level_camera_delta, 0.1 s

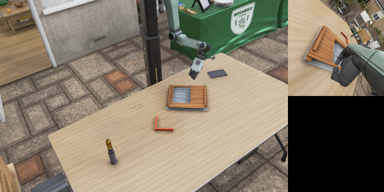R 297 1239 1724, -23 97 9, -45 -2 -89, 1, tips 22 41 129, 24 71 130, 8 53 89, -14 49 80. Base. Camera 1331, -6 63 78, 100 10 0

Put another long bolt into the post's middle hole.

R541504530496514493499t500500500i500499500m500500500r500500500 B500500500
